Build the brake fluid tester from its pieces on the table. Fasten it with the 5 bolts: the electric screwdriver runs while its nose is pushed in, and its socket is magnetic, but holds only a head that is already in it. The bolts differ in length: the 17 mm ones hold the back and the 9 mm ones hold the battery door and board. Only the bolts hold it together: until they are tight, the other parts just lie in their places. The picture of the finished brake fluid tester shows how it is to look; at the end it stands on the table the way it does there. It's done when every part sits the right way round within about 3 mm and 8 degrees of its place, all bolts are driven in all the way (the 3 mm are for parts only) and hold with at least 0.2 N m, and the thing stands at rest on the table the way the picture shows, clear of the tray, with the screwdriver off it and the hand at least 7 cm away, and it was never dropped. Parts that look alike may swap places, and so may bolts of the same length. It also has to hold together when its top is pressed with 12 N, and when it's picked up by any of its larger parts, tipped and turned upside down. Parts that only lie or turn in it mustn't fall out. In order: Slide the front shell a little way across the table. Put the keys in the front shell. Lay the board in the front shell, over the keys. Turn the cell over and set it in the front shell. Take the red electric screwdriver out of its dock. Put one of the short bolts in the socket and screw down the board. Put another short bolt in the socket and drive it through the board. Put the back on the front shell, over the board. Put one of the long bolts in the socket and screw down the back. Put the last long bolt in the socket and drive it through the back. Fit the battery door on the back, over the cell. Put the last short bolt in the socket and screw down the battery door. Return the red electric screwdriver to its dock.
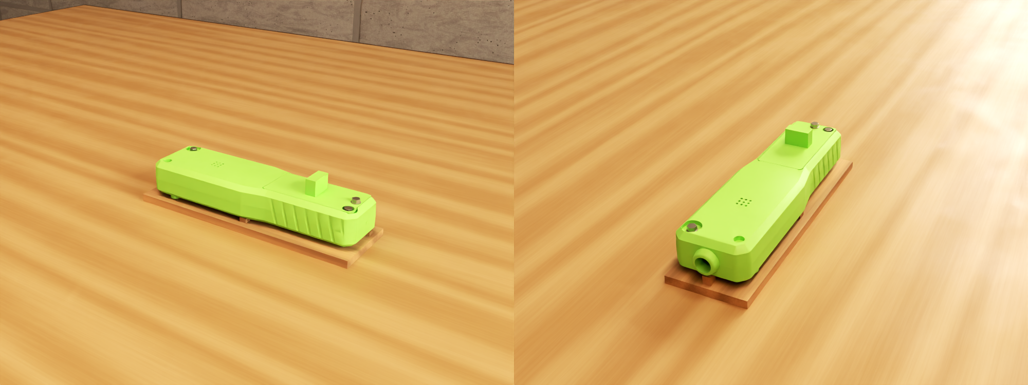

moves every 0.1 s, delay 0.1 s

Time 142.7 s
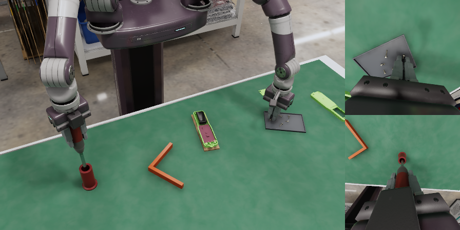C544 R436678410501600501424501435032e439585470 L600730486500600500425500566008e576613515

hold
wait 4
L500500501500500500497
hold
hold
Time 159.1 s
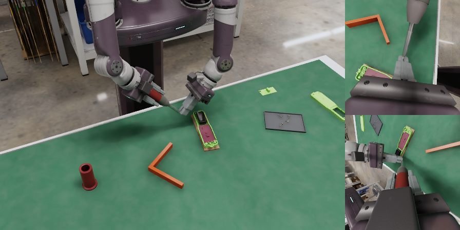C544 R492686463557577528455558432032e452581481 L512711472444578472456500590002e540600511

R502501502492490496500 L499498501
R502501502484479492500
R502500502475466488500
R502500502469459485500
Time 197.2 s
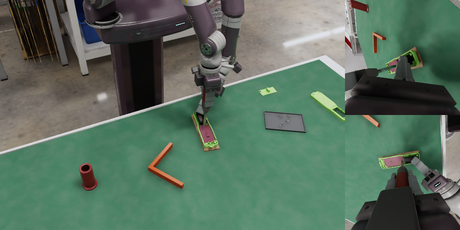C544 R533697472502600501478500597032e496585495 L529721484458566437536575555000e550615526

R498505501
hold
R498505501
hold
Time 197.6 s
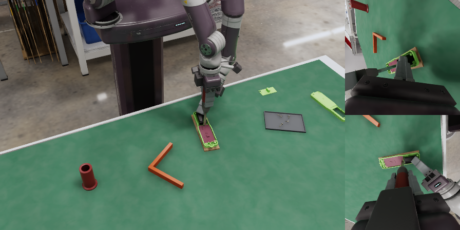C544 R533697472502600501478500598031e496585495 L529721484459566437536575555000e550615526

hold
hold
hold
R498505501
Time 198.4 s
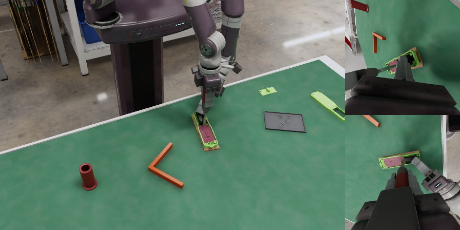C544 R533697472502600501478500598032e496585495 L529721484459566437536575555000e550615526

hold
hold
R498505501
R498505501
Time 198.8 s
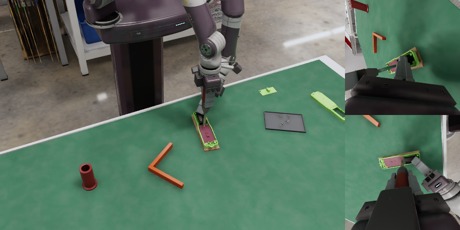C544 R533697472502600501478500598032e496585495 L529721484459566437536575555000e550615526

hold
hold
hold
R498505501
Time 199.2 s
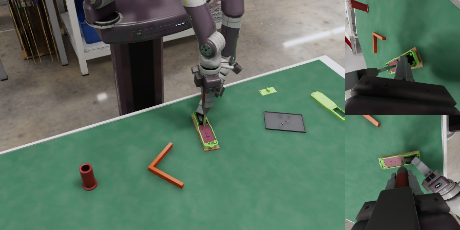C544 R533697472502600501478500598032e496585495 L529721484459566437536575555000e550615526

hold
hold
hold
R498505502
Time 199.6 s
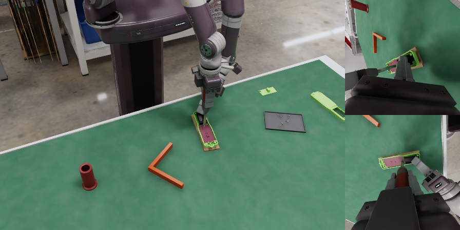C544 R533698472502600501478500598032e496585495 L529721484459566437536575555000e550615526

R498505502
hold
hold
R497505501501501501500
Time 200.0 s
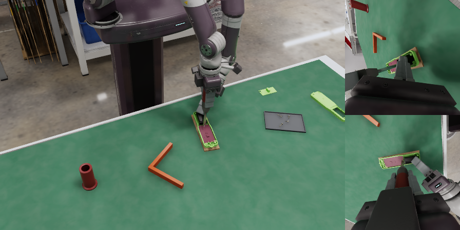C544 R533698472502600500478500598032e497585495 L529721484459566437536575555000e550615526

hold
R498504501
hold
hold
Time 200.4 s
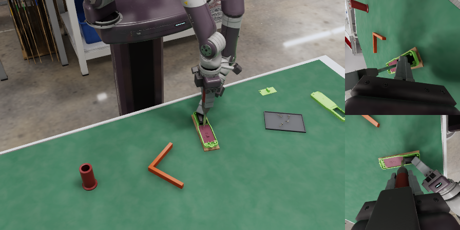C544 R533698472501600501479499598032e497586495 L529721484459566437536575555000e550615526

hold
hold
hold
hold
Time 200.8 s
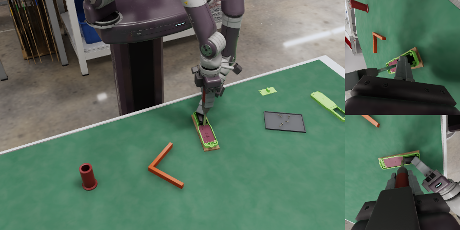C544 R533698472501600501479500598032e497586495 L529721484459566437536575555000e550615526

hold
hold
hold
hold
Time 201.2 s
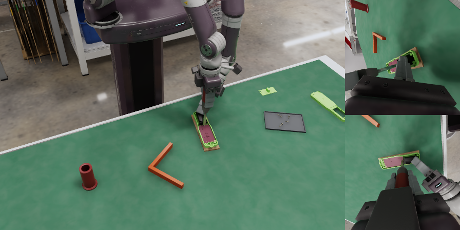C544 R533698472501600501479500598032e497586495 L529721484459566437536575555000e550615526

hold
hold
hold
hold
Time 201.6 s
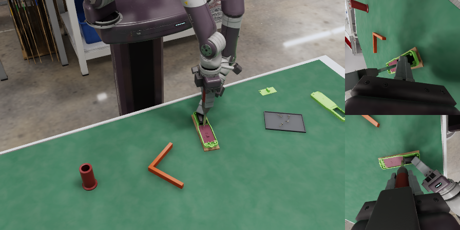C544 R533698472501600501479500598032e497586495 L529721484459566437536575555000e550615526

hold
hold
hold
hold
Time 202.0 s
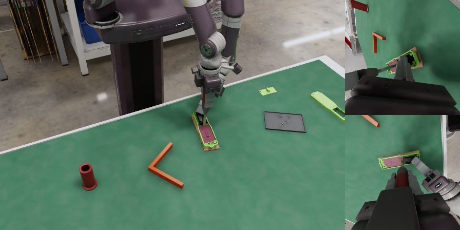C544 R533698472502600501479500598032e497586495 L529721484459566437536575555000e550615526

R497505501
hold
hold
hold
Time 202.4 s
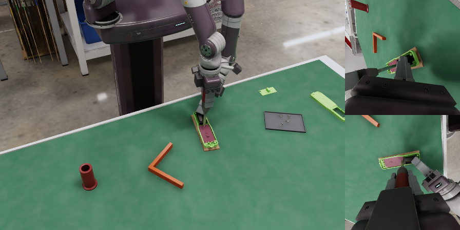C544 R533698472502600501478500598032e496585495 L529721484459566437536575555000e550615526

hold
hold
hold
hold
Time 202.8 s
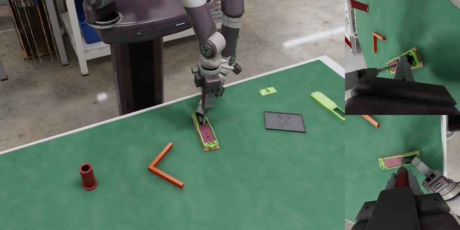C544 R533698472501600501479500598032e497586495 L529721484459566437536575555000e550615526

hold
hold
hold
hold
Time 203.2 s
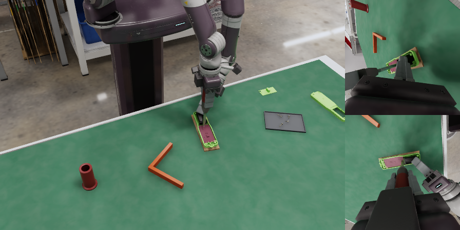C544 R533698472501600501479500598032e497586495 L529721484459566437536575555000e550615526

hold
hold
hold
hold
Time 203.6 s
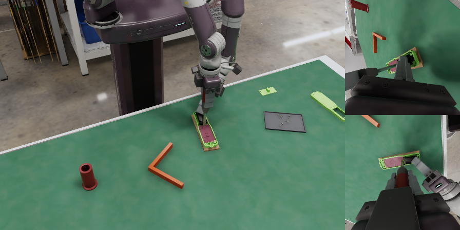C544 R533698472502600501479500598032e497586495 L529721484459566437536575555000e550615526

hold
hold
hold
hold
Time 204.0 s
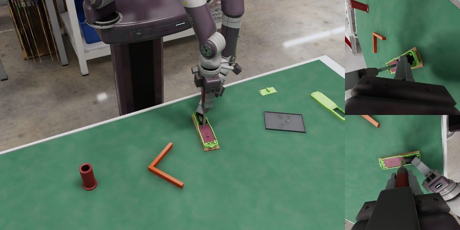C544 R533698472501600500479500598032e497586495 L529721484459566437536575555000e550615526

hold
hold
R498505501
hold
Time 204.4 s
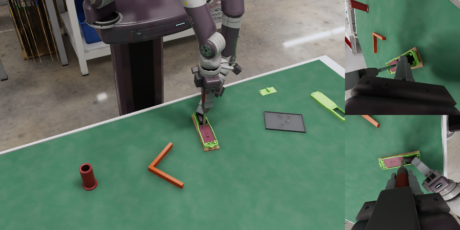C544 R533698472501600501479500598032e497586495 L529721484459566437536575555000e550615526

hold
R498506502
hold
hold
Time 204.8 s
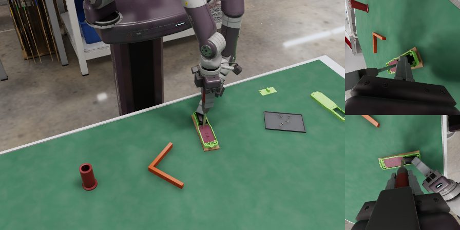C544 R533698472501600501478500598032e497586495 L529721484459566437536575555000e550615526

hold
hold
hold
hold
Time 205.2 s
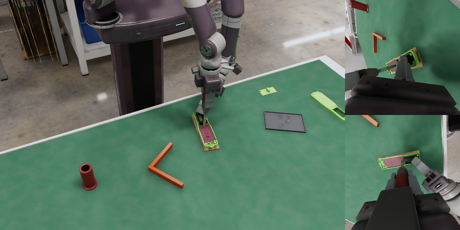C544 R533698472502600501479500598032e497586495 L529721484459566437536575555000e550615526

hold
hold
hold
R500500500500500500500 L500500500500500500500
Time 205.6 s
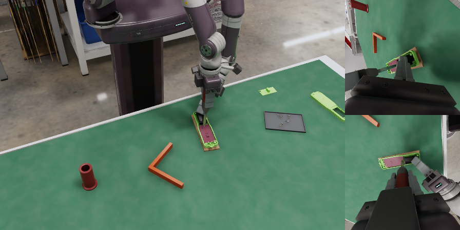C544 R533698472502600501478500598032e497586495 L529721484459566437536575555000e550615526

hold
R500499500500500500500
hold
hold
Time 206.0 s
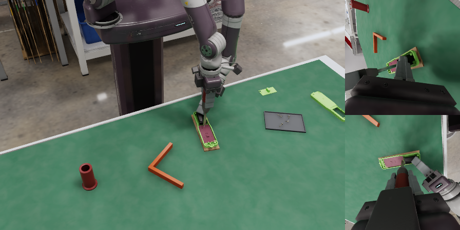C544 R533698472502600501478500598032e497585495 L529721484458566437536576555000e550615526

hold
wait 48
R498501501
R498499501
R499497501
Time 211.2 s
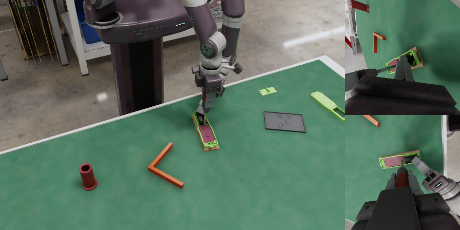C544 R533697472502600501478500598032e497585495 L529721483458566437536575555000e550615526

R499495501
R498492501
R496489501
R495490501
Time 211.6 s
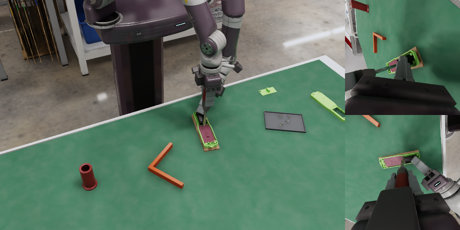C544 R533696472502600501478499598032e496584496 L529721483458566437536575555000e550615527

R495492501501500501500
R496494501
hold
hold
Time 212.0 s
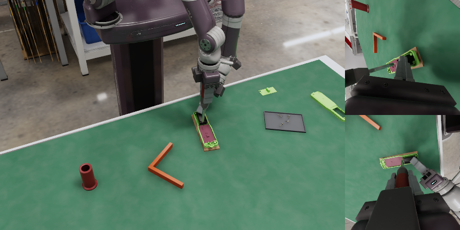C544 R532693472501600502478498598032e494582496 L529721483458566437536575555000e550615527

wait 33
L499501500
L499502500
L498503501
hold
hold
L498503501
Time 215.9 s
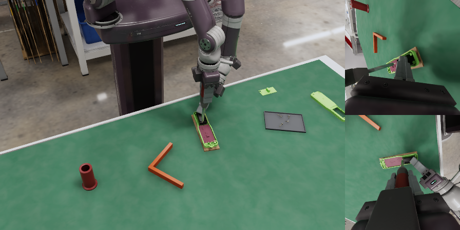C544 R531693472501600502478498598032e494582496 L529721483458565437536576554000e550615527

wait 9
R499499501
R500501501
R501502501
R501503500
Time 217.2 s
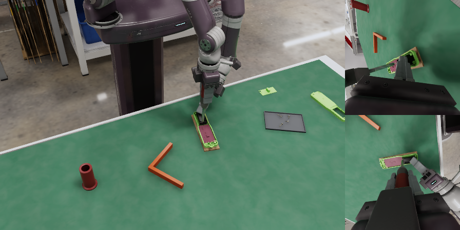C544 R532693473501600502478498598032e495582496 L529721483458565437536576554000e550615527

R502504500
R502504500
R501503500
R499503500
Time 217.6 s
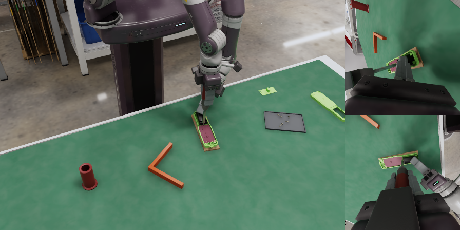C544 R533696473501600502478498598032e496584496 L529721483458565437536576554000e550615527

R499502500
R499501500
R499501500
R499502500
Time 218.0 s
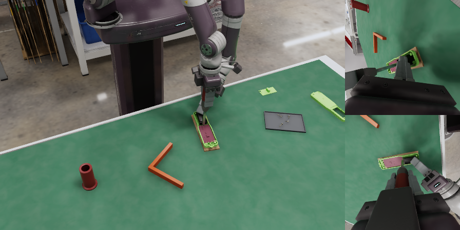C544 R533697472501600502478498598032e496585495 L529721483458565437536576554000e550615527

hold
R499502500
hold
R499502501
hold
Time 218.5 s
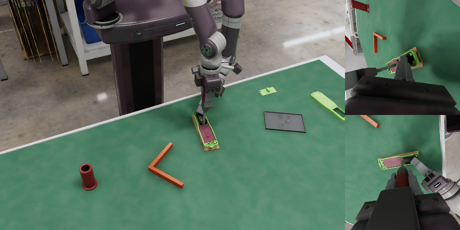C544 R533697472501600502478498598032e497585495 L529721483458565437536576554000e550615526

L499503501
R499502500
R499501500
hold
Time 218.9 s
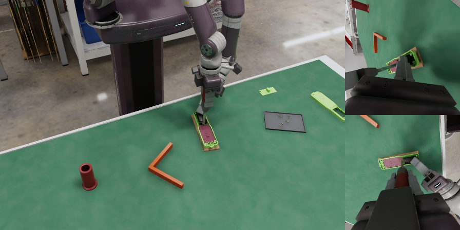C544 R533697472501600502478498598032e497585495 L529721483458565437536576554000e550615527

R499500500
R500500500
R500500500
R500500501
R499499501
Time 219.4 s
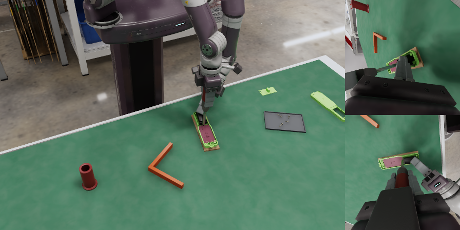C544 R533697472500600502478498598032e497585495 L529721483458565437536576554000e550615527

R499498501
hold
R499499501
R498499501
